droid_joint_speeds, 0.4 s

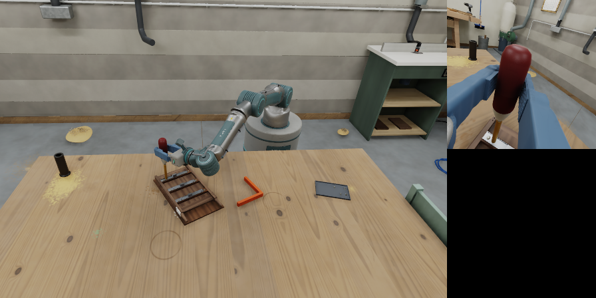R joints 37 69 42 -80 95 -67, 461 -630 947, -71 -69 -14, -70 71 0, 32. Torso joints 55. Base. Camera 1516 -536 1654, -82 12 -56, 13 99 3

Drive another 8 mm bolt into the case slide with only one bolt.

[0.00, 0.00, 0.00, 0.00, 0.00, 0.00, 0.74, 0.000, 0.000, 0.000, 0.000]
